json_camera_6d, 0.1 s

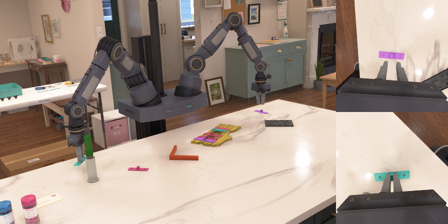R -390 204 1629, 7 96 28, 22 -29 93, 7. L 569 -61 2237, 7 96 28, 59 19 -78, 24. Base. Camera 1434, -7 -96 -28
{"right": {"position": [-0.390, 0.204, 1.629], "rotation": [-0.972, -0.003, 0.234, 0.225, -0.289, 0.931], "gripper": 0.007}, "left": {"position": [0.569, -0.061, 2.237], "rotation": [0.801, -0.220, 0.557, 0.595, 0.187, -0.782], "gripper": 0.024}, "base": [0.000, 0.000, 0.000]}

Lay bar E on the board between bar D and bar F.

{"right": {"position": [-0.350, 0.185, 1.640], "rotation": [-0.988, 0.026, 0.155, 0.141, -0.291, 0.946], "gripper": 0.000}, "left": {"position": [0.569, -0.060, 2.237], "rotation": [0.801, -0.219, 0.557, 0.595, 0.187, -0.782], "gripper": 0.024}, "base": [0.000, 0.000, 0.000]}
